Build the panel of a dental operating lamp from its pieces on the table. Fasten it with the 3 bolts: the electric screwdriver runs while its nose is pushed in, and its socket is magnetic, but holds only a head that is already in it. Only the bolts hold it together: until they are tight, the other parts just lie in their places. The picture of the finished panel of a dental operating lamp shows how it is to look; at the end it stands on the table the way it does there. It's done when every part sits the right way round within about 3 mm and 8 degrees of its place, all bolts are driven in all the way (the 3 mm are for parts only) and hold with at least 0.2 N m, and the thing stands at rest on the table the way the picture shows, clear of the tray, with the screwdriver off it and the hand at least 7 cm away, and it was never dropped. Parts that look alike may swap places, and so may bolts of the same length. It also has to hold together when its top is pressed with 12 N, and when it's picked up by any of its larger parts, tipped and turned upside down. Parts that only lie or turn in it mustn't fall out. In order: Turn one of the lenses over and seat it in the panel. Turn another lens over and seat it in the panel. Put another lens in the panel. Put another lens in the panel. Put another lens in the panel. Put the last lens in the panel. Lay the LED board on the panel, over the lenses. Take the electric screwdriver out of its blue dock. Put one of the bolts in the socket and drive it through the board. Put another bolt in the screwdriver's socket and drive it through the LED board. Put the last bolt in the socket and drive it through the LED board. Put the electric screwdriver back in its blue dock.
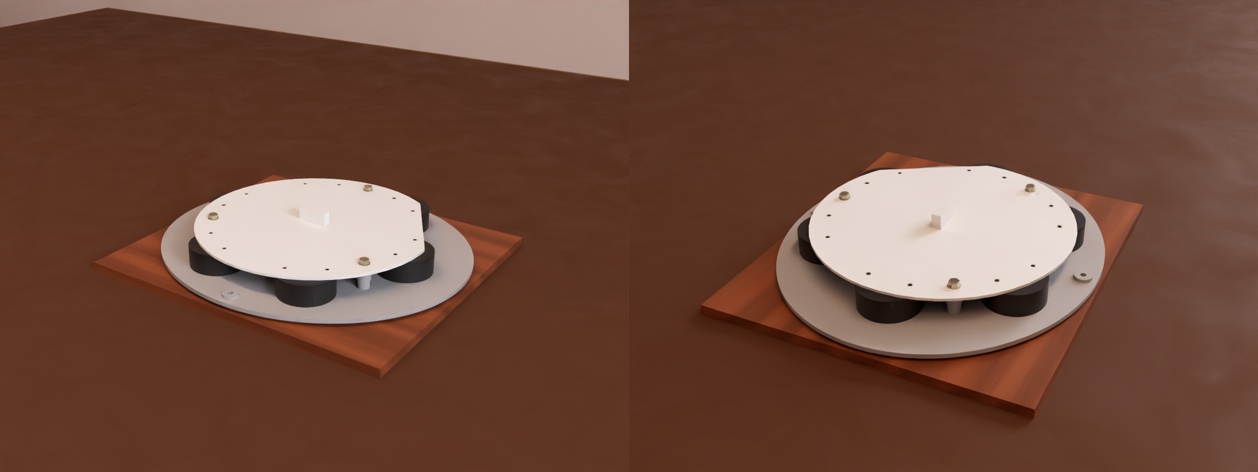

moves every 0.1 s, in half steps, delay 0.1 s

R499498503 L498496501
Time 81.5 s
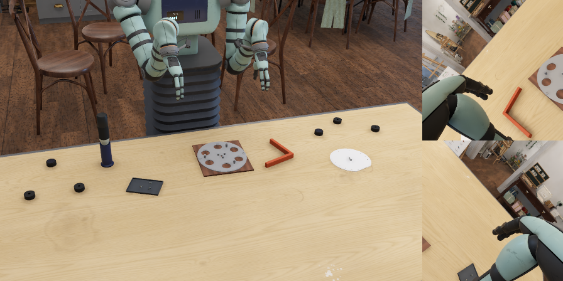C532 R475683621500600501527501404080t513490603i518589604m503589605e448693688 L551699672500600499472501596081t513510603i518411604m503410605e531709740

hold
R498496501 L499498503
L499498503
hold
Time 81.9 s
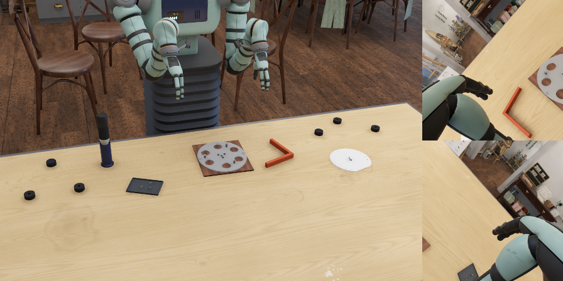C532 R475683621500600501527501404080t513490603i518589604m503589605e448693688 L551699672500600499472501596081t513510603i518411604m503410605e531709740

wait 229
B507500500
B519500500
B528500500
B527500500
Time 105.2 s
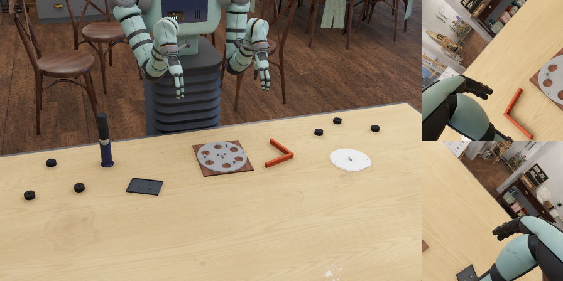C532 R475682619501600500527500404080t513490603i518589604m503589605e449693684 L551698671501600499472502596081t513510603i518411604m503410605e532709737

B516500500
hold
hold
hold
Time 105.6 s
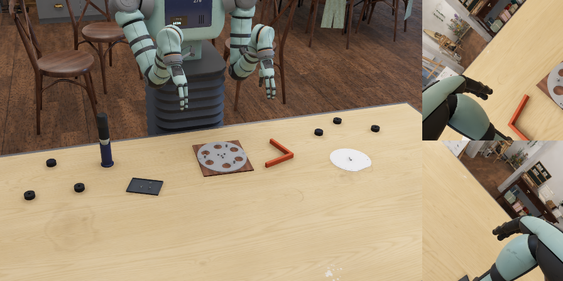C532 R478685607500600502527502404080t513490603i518589604m503589605e451693677 L555700659500600500472500596081t513510603i518411604m503410605e533709730

hold
hold
hold
hold
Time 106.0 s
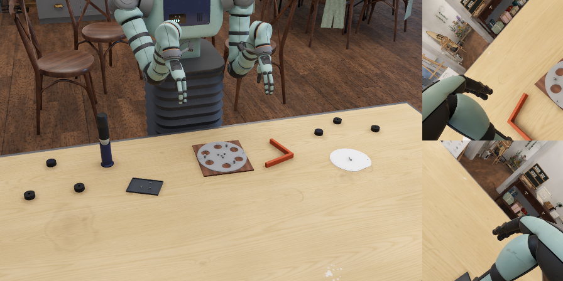C532 R477683611500600501527500404080t513490603i518589604m503589605e451693677 L554699663500600499472501596081t513510603i518411604m503410605e534709730

hold
hold
hold
hold
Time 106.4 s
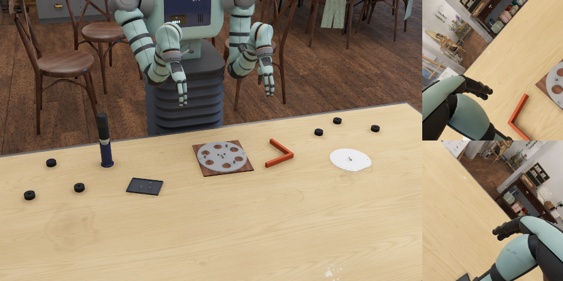C532 R478683610500600501527501404080t513490603i518589604m503589605e451693677 L554699662500600499472501596081t513510603i518411604m503410605e534709730

hold
hold
hold
hold
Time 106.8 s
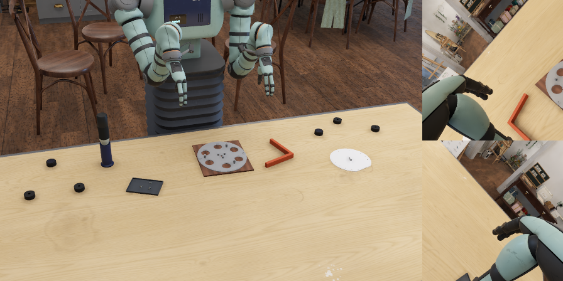C532 R478683610500600501527501404080t513490603i518589604m503589605e451693677 L554699661500600499472501596081t513510603i518411604m503410605e534709730

hold
hold
R498506501e481510488 L500506500e529510505
R499524498e463528474 L500522500e561526512
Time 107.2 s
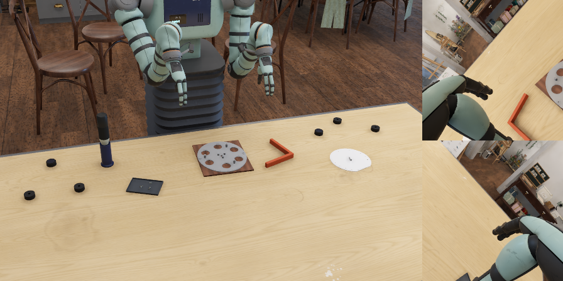C532 R478683610500600501527501404080t513490603i518589604m503589605e451693677 L554699662500600499472501596081t513510603i518411604m503410605e534709730

R499540498e458546467 L500538500e572540510
R498548501e462556465 L500548500e572548507
R498550501502500499500e464558464 L498552501e568552503
R499550503e464558461 L498552504e549556496
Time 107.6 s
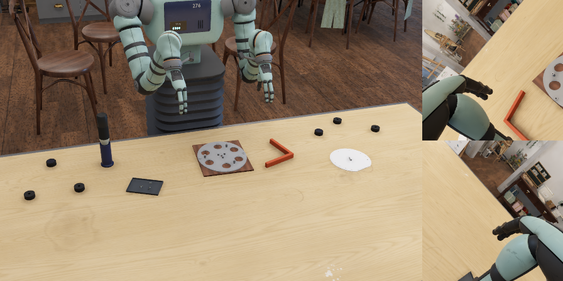C532 R478692610500600501527501404080t513490603i518589604m503589605e442702671 L554707661501600500472500596081t513510603i518411604m503410605e549717733

R499544503e464554457 L498546504e546554490
R497532502e462542453 L499534503e534548483
R497516502499500498500e455520450 L499518503e516538481
Re455498457 L499502503
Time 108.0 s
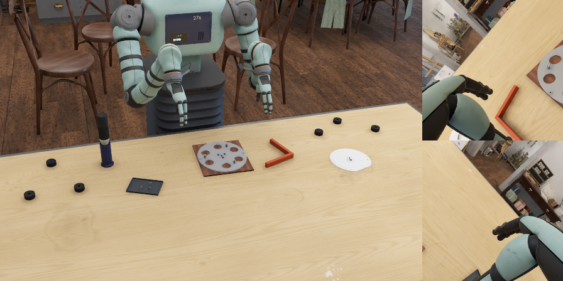C532 R478703610500600501527501404080t513490603i518589604m503589605e433712664 L554718661500600500472500596081t513510603i518411604m503410605e557726734

hold
hold
hold
hold
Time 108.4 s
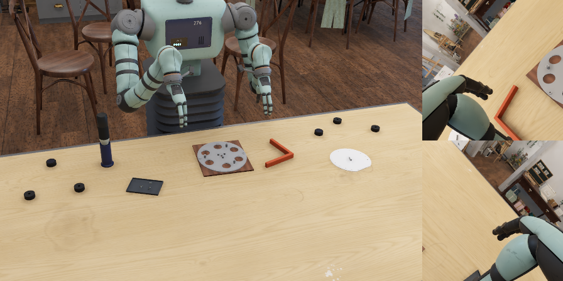C532 R478703610501600501527500404080t513490603i518589604m503589605e427712658 L554719662500600499472501596081t513510603i518411604m503410605e558729733

hold
hold
hold
hold
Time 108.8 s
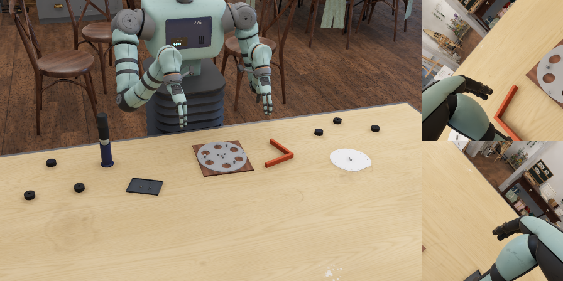C532 R478703610501600501527501404080t513490603i518589604m503589605e427712658 L554719662500600499472501596081t513510603i518411604m503410605e558729733

hold
hold
hold
hold
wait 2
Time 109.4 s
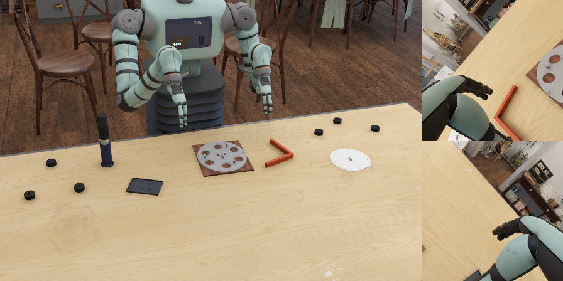C532 R478703610501600501527501404080t513490603i518589604m503589605e427712658 L554719662500600499472501596081t513510603i519411604m504410605e558729733

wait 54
Li501500500m501500500
Li502500500
Lm502500500
hold
hold
hold
hold
hold
hold
hold
hold
hold
hold
hold
hold
hold
hold
Lt500499500i500504501m500502500
L505500504t500493501i500510501m500507500
L514502508500498500500t500488501i500514501m500512500
L533510515500494500500t500485501i500512500m500512500
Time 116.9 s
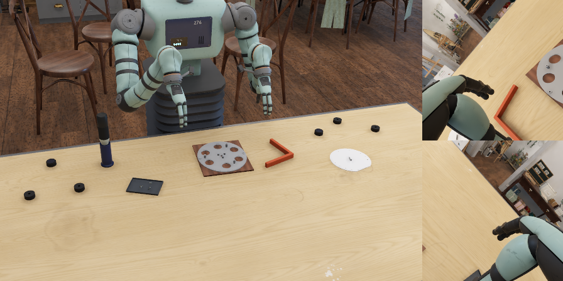C532 R478703610501600501527501404080t513490603i518589604m503589605e427712658 L554719662500600499472501596081t513508604i520416605m505413605e558729733

L550520521500492500500t500488500i500504500m500512500
L565526526500490500500t500495500i500504500m500505500
L573528530500488500500t500496500i500503500m500505500
L577532533499486498500t500495500m500501500
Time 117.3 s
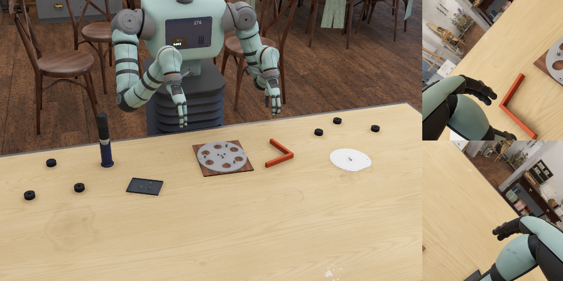C532 R478703610501600501527501404080t513490603i518589604m503589605e427712658 L565724666500600500466500594055t513494604i520426606m505427605e564728743

L577534530499486498500t500488499i500505500m500505499
L579532529500488500500t501480498i500509500m500508499
L582532529499488498500t500503500i501500500m500501500
L580532531499486498500i500497500
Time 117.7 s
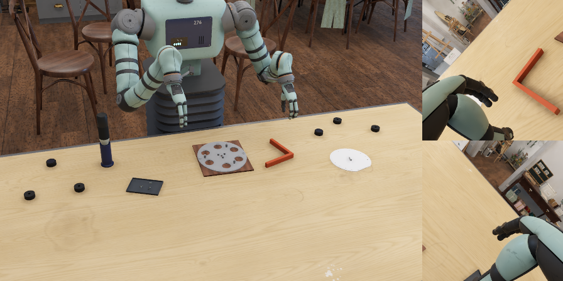C532 R478703610501600501527501404080t513490603i518589604m503589605e427712658 L583731672500600500457500590039t513483604i520432606m505431605e568725756

L578530532499486498500
L576532531499488498500
L576532531499488498500e500494519
L572530529500488500500
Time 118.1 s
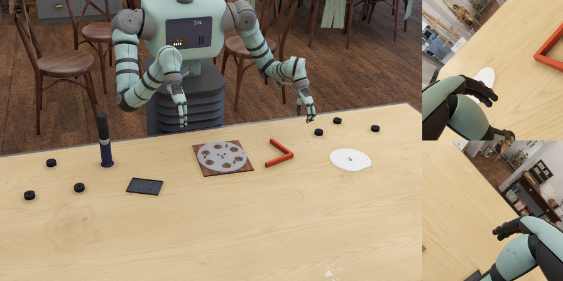C532 R478703610501600501527501404080t513490603i518589604m503589605e427712658 L601739679500600499449501586049t513491604i520430606m505430605e570722765

L562526528502488499500
L548518520501490497500
L532510513
L514502508499498498500
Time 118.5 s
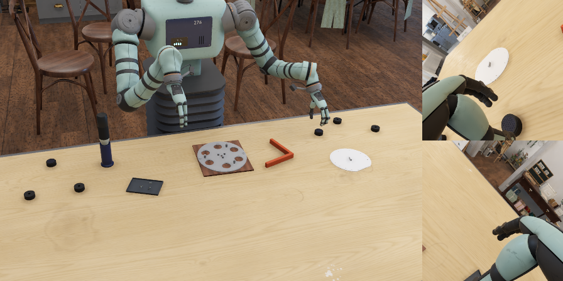C532 R478703610501600501527501404080t513490603i518589604m503589605e427712658 L616746685500600500441501581050t513492604i520429606m505430605e571721768

L502498503
hold
L498496501
L498496501
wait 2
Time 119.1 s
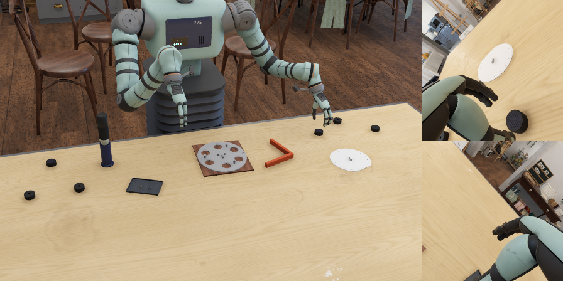C532 R478703610501600501527501404080t513490603i518589604m503589605e427712658 L617746685501600499441501581050t513492604i520429606m505430605e571720768

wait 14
L498500501
L497508499
L497518499
L497528499
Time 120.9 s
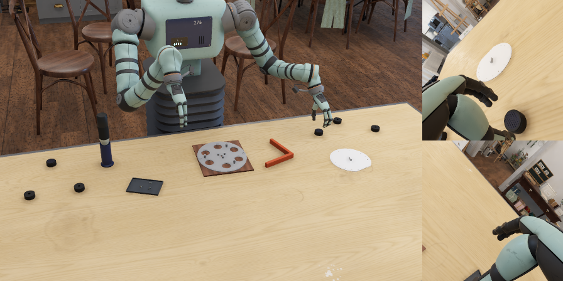C532 R478703610501600501527501404080t513490603i518589604m503589605e427712658 L617748685501600499441501581050t513492604i520429606m505430605e571721768

L497536499
L497534499
L497526499
L498516501
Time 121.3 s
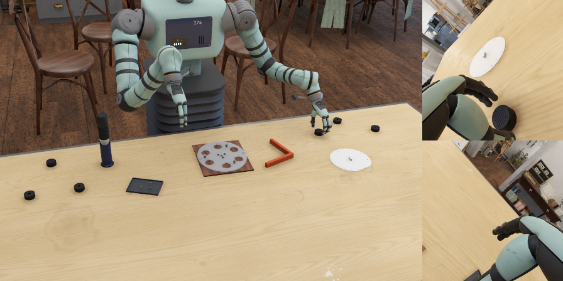C532 R478703610501600501527501404080t513490603i518589604m503589605e427712658 L617757685501600499441501581050t513492604i520429606m505430605e568722767

L498508501
L498502501
hold
Lt500497500i500501500m500502500
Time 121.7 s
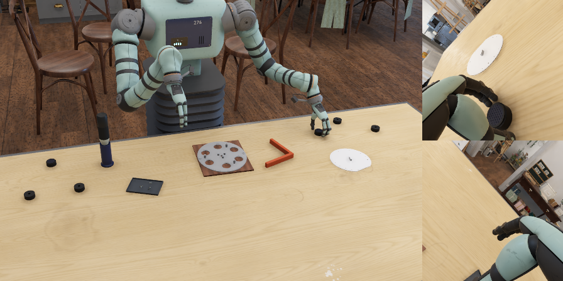C532 R478703610501600501527501404080t513490603i518589604m503589605e427712658 L617759685501600499441501581050t513492604i520429606m505430605e567723767

Lt500492500i500507500m500507500
Lt500487500i500511500m500512500
Lt500488500i500512500m500512500
Lt500489500i500513500m500512500
Lt500500499i500501500m500501500
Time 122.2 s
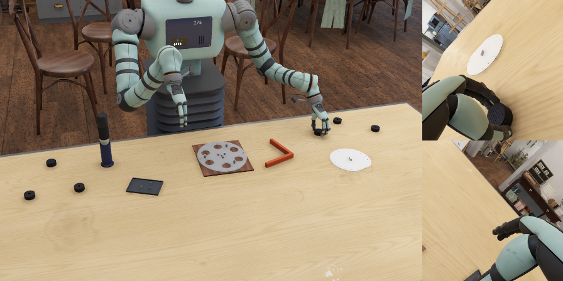C532 R478703610501600501527501404080t513490603i518589604m503589605e427712658 L617758685501600499441501581032t513483605i520439606m505439606e567723767

Lt500495498i500500499m500502498
Lt501491498i499500499
hold
Lt501491499i500505499m500505499
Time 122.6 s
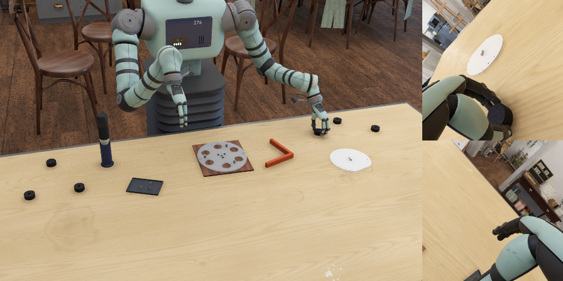C532 R478703610501600501527501404080t513490603i518589604m503589605e427712658 L617759685501600499441501581031t513483604i520439606m506439605e567723767

Lt500492499m500506499
hold
hold
Li499504499
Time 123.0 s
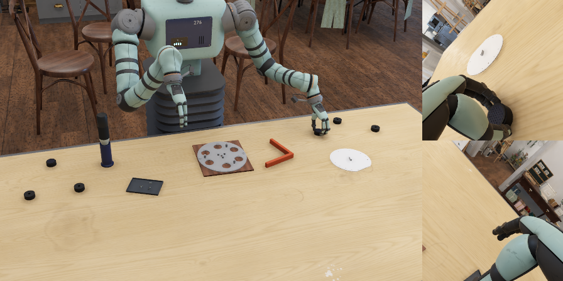C532 R478703610501600501527501404080t513490603i518589604m503589605e427712658 L617759685501600499441501581030t513483605i521440605m506439605e567723767

hold
hold
hold
hold
hold
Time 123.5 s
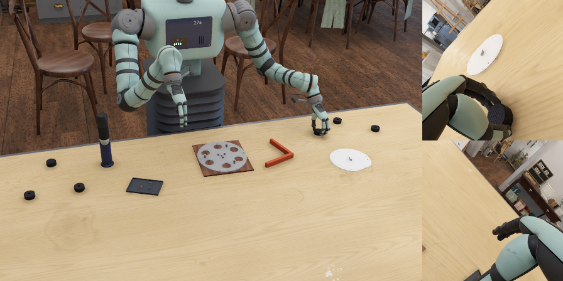C532 R478703610501600501527501404080t513490603i518589604m503589605e427712658 L617759685501600499441501581030t513483605i520440605m506440605e567723767

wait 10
Li499503500
hold
Lt501491498
hold
Li500504499
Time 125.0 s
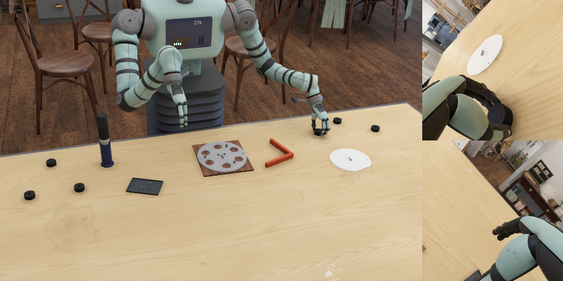C532 R478703610501600501527501404080t513490603i518589604m503589605e427712658 L617758685501600499441501581030t513483605i520440606m506440605e567723767

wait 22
Ri501500500
Ri502500500m501500500
Rm502500500
hold
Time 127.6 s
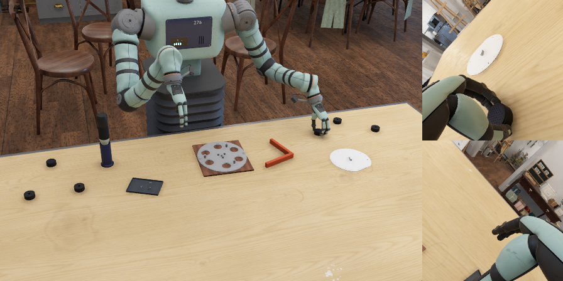C532 R478703610501600501527501404080t513490603i519589604m504589605e427712658 L617759685501600499441501581030t513483604i520440605m506440605e567723767

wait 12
Lt500492499
hold
Rt500501500i500496501m500498500
R502496503499498498500t500507501i500490501m500493500 L498490501t500491498
R508496505497496495500t500512501i500486501m500488500 L498480501
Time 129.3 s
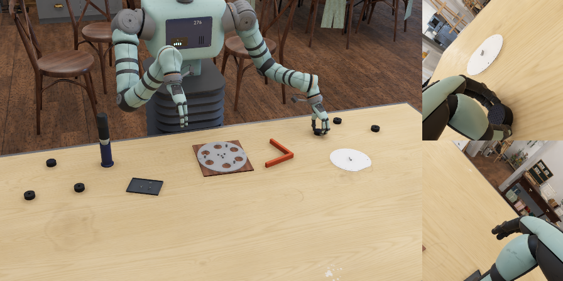C532 R478703610501600501527501404080t513490603i520588605m505589605e427712658 L617759685501600499441501581030t513483605i520440605m506440605e567723767

R518496506494494487500t500515501i500488500m500488500 L497466499
R528496507492492479500t500512500i500496500m500488500 L496452498499500503500m500505498
R535494507490488473500t500505500i500496500m500495500 L490440492499500510500
R539494506488486470500t500504500i500497500m500495500 L483432484498502515500e529490478
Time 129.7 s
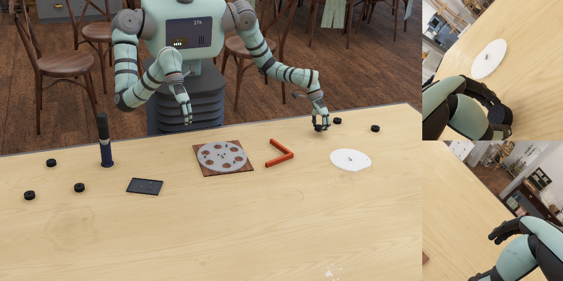C532 R483703611510600497531494405058t513504605i520574605m505576605e424712659 L617752684500600499441501581030t513483604i520440605m506440605e570722767

R541496505487486468500t500507500i500496500m500498500 L478428476498502523500
R540498504486486466500t501517499i500493500m500493499 L472428470496502531500
R541498505488486465500t501526496i499488499m500489498 L472428466496502535500
R539498506489486467500t500496500i500501500m501500500 L473428465496504535500
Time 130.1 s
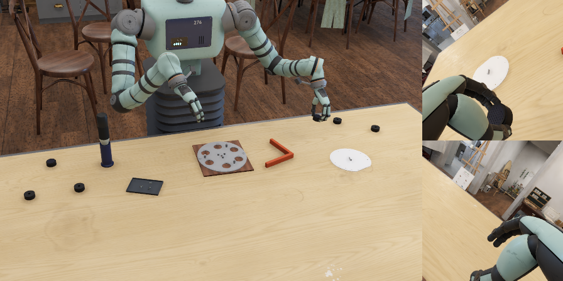C532 R493702611533594491538478410045t513512605i520570606m505571605e420715662 L612737679483598497442493581030t513483604i520440605m506440605e577718762

R541498505487486468500m500504501 L473428465496504535500
R541496505486486466500i501507500 L471428464495502538500
R541496505486486466500 L468430463495502538500e541466463
R541498505486486466500t500497500 L468434459494502536500
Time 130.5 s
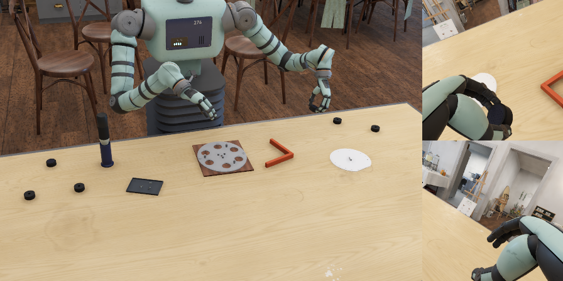C532 R503702612555582487540461417046t513511605i520570605m505570605e418719667 L605722671457590495448480583030t513483604i520440605m506440605e589710755

R543500504489486467500 L464448454494502536500
R544498506489486467500 L458464451494504536500
R544498506486486466500 L451480443494504536500e493506448
R545498505486484466500 L446492439495502534500
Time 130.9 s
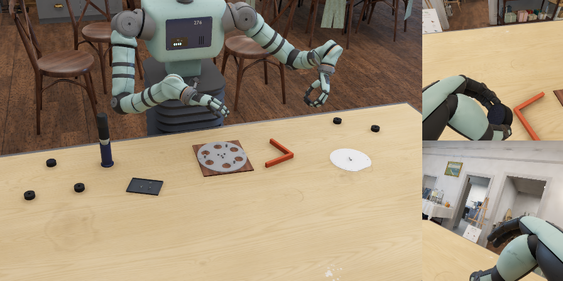C532 R514701613575565488536444426049t513508605i520571605m505571605e419722671 L597711661434575493457470585030t513483604i520440605m506440605e595705746

R543498504489484467500 L445498438495502534500
R541498505489486467500 L447500437494502536500t501491499e470522441
R543500504487486468500 L447498437494502536500
R543500504487486468500 L444496436493502535500
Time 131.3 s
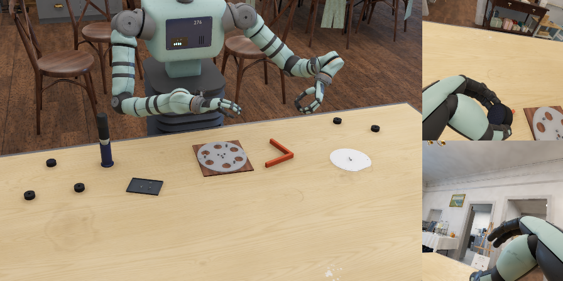C532 R525701614589544492529429435049t513508605i520571605m505571605e419720669 L585710646416554493468462587030t513483604i520440605m506440605e590708733

R542500503489486467500 L444492440495500534500
R542498503490486469500 L442486444495500534500e462516446
R539496502489488471500 L445480445495502534500
R537498503490488473500 L446476444496502535500
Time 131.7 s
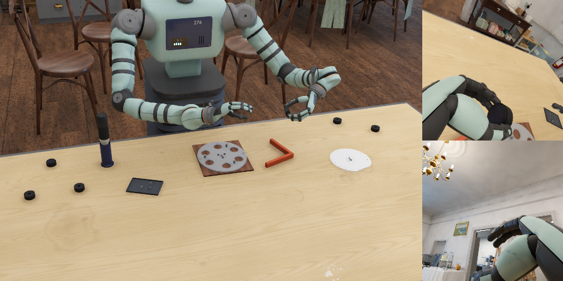C532 R536701615598521499517418445049t513508605i520571605m505571605e423711657 L572708632405529493481459589030t513483605i520440605m506440605e583712721

R528496504492490479500 L450474446495502534500
R517494504496494486500 L454476453495500529500
R508496505497498492500 L464480464496500521500
L475486478497500514500
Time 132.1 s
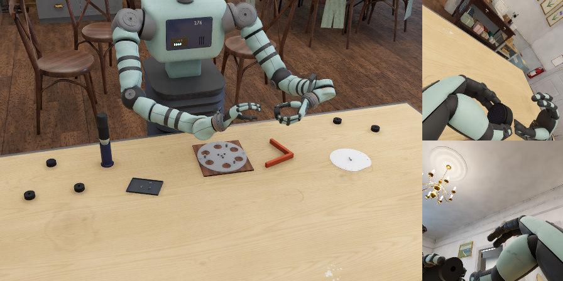C532 R543700615600505505507413450049t513508605i520571605m505571605e433706654 L562703620400503494493459591030t513482605i520440605m506440605e576712710

L486492490500500507500
hold
R498496501 L498496501
hold
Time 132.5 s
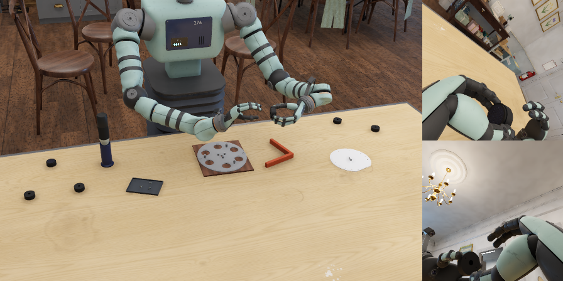C532 R543700615600504505506413451049t513508605i520571605m505571605e434706654 L559701616400496495497459591030t513482605i520440605m506440605e574711706

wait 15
R501496502
R507496503
R515498502499498498500
R523500502
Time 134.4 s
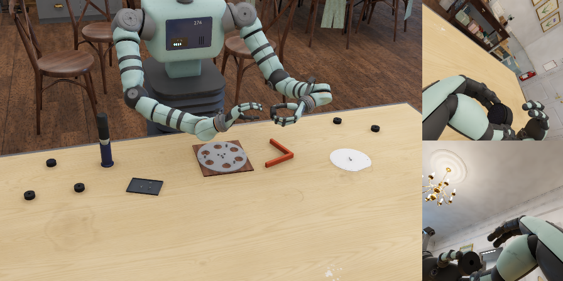C532 R545700615600504506506413451049t513508605i520571605m505571605e437705654 L559701616400497495497459591030t513482605i520440605m506440605e574712706

R528498504
R528498504
R524498504501502497500
R520496502
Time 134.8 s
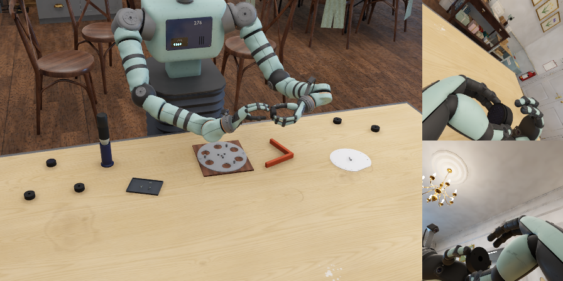C532 R551701616600503506506413451049t513508605i520571605m505571605e443704654 L559701616400497495497459591030t513482605i520440605m506440605e574712706

R514496500500500500500
R508496502
R504496502
R499496503
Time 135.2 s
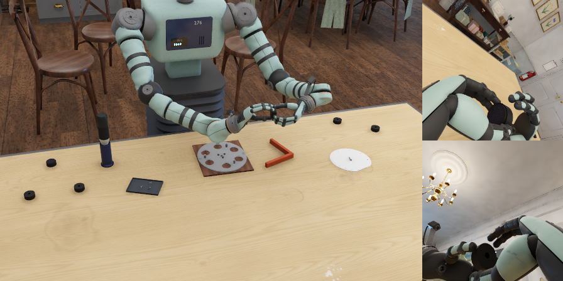C532 R555701616600502506505413451049t513508605i520571605m505571605e448702655 L559701616400497495497459591030t513482605i520440605m506440605e574712706

L497496502
hold
Rt500501500i500499500m500499500
Rt500506500i500493500m500494500 Lt500491498
Rt500512500i500488500m500488500
Rt500512500i500488500m500488500
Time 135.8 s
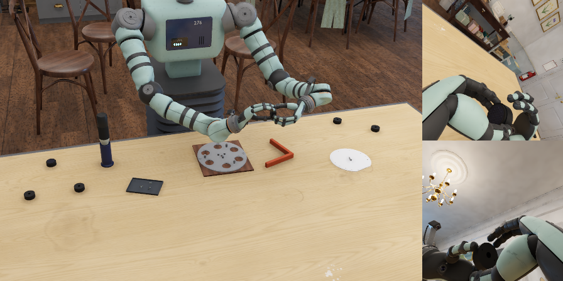C532 R555701616600502506505413451047t513510605i520569605m505569605e448702655 L559701616400497495497459591030t513482605i520440605m506440605e574712707

Rt500511500i500488500m500488500
Rt500503500i500499500m500499500
Rt500504498i499499499m500498498
Rt501509498i499498499m500497498 Lm500505499
